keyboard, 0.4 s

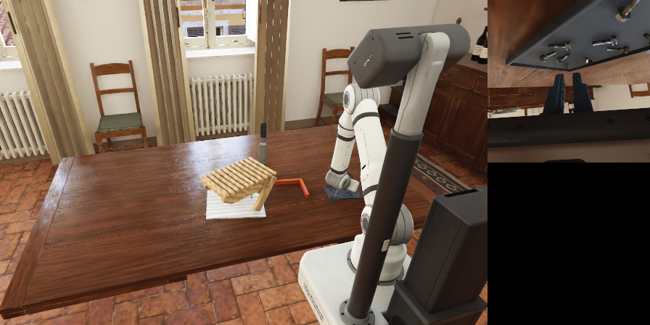R 492 844 1231, 54 57 62, -76 0 66, 10. Base. Camera 874, 0 50 86, 100 0 0

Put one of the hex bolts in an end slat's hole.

> a1 f6 s2
